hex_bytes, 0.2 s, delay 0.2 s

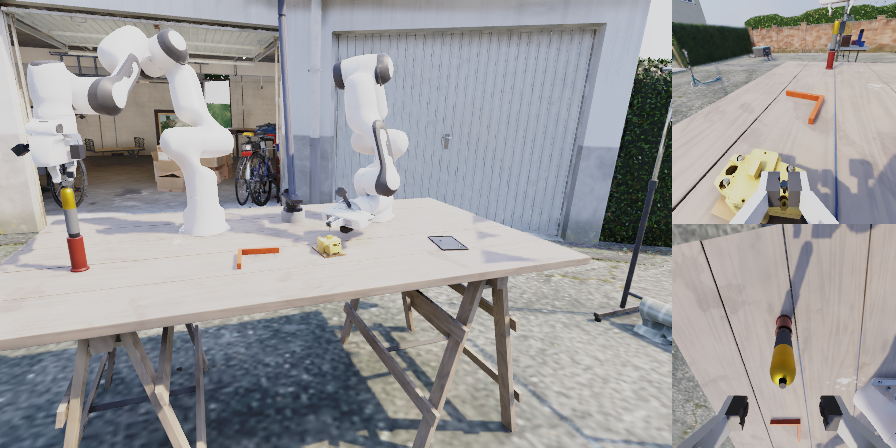R -725 176 1035, 0 100 -1, -18 1 98, 60. L -8 364 1271, -74 21 -64, -64 4 76, 6. Camera 448, 1 28 96, 100 -2 0

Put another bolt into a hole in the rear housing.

8028018008008008004007E280380E8088027FAFF9
